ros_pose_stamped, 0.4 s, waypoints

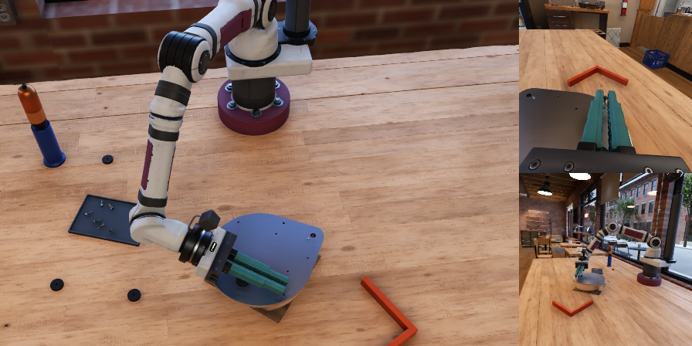R 518 -18 92, 42 86 -29, 90 -44 0, 6. Camera 985 -111 954, -64 8 -77, 12 99 0
pose: {position: {x: 0.5180, y: -0.0179, z: 0.0921}, orientation: {x: -0.681, y: -0.426, z: -0.505, w: 0.316}}
gripper: {position: 0.0060}

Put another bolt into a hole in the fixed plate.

pose: {position: {x: 0.5194, y: -0.0171, z: 0.0880}, orientation: {x: -0.681, y: -0.426, z: -0.504, w: 0.316}}
gripper: {position: 0.0035}
